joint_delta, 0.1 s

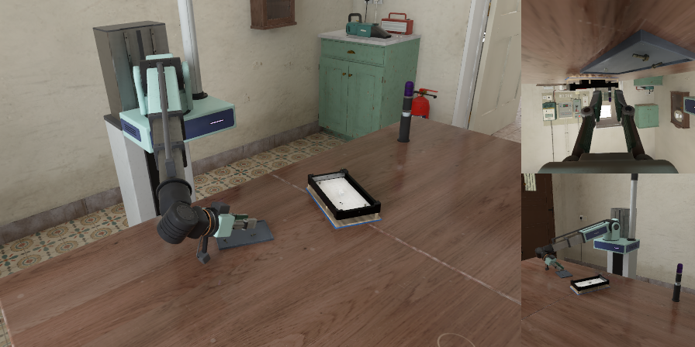R joints 25 75 114 112 54 -112 60, 618 -81 57, -13 89 -43, -99 -15 0, 21. Torso joints 605. Base. Camera 1396 -599 658, -72 53 -44, 61 79 -5

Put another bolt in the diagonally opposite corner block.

R502485502502513507496500
